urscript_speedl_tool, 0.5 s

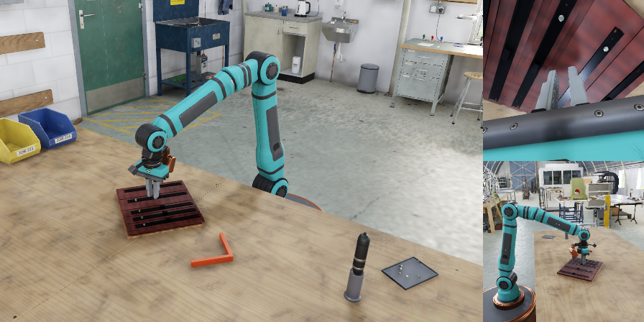R -286 792 1364, -2 100 4, -91 -3 41, 16. Base. Camera 858, 2 43 90, 100 -5 0

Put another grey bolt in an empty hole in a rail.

speedl(in_tool([-0.001, -0.196, -0.009, -0.05, -0.12, -0.85]), a=5)
rq_move(218)
set_base([0.000, 0.000, 0.000])
